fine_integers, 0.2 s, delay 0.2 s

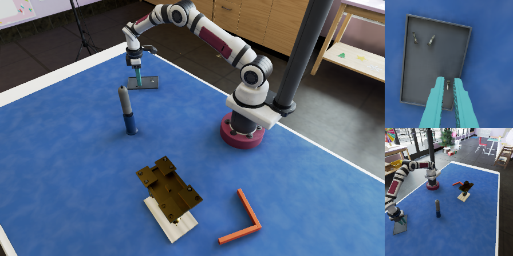R 93 -523 31, 0 -1 -100, 60 80 -1, 14. Camera 628 296 724, -51 -46 -73, -68 73 2
9306,-52333,3129,9844,29803,-153,1360

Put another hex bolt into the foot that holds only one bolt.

9260,-52339,2959,9838,29765,-231,960
